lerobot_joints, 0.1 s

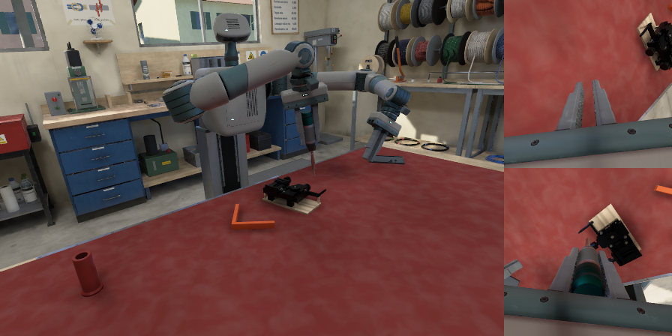R joints 92 27 -73 96 -80 96 -76, 601 -59 234, -4 21 -98, -55 -82 -15, 34. L joints 87 58 -95 96 -62 66 13, 599 263 94, -5 -55 -84, -29 -79 53, 17. Torso joints 613. Base. Camera 1245 -705 481, -79 51 -35, 57 82 -7
{"right_j1.pos": 91.7, "right_j2.pos": 26.8, "right_j3.pos": -73.4, "right_j4.pos": 96.4, "right_j5.pos": -80.5, "right_j6.pos": 96.2, "right_j7.pos": -75.6, "right_grip.pos": 26, "left_j1.pos": 87.4, "left_j2.pos": 57.9, "left_j3.pos": -94.6, "left_j4.pos": 96.3, "left_j5.pos": -62.4, "left_j6.pos": 66.3, "left_j7.pos": 13.0, "left_grip.pos": 13, "t1.pos": 612.7, "forward.pos": 0.0, "left.pos": 0.0, "turn_left.pos": 0.0}

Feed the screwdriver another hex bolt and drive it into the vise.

{"right_j1.pos": 92.2, "right_j2.pos": 27.0, "right_j3.pos": -74.4, "right_j4.pos": 96.7, "right_j5.pos": -81.3, "right_j6.pos": 99.6, "right_j7.pos": -87.1, "right_grip.pos": 0, "left_j1.pos": 91.1, "left_j2.pos": 61.0, "left_j3.pos": -99.0, "left_j4.pos": 98.0, "left_j5.pos": -67.1, "left_j6.pos": 68.2, "left_j7.pos": 37.0, "left_grip.pos": 13, "t1.pos": 614.4, "forward.pos": 0.1, "left.pos": 0.0, "turn_left.pos": 0.0}
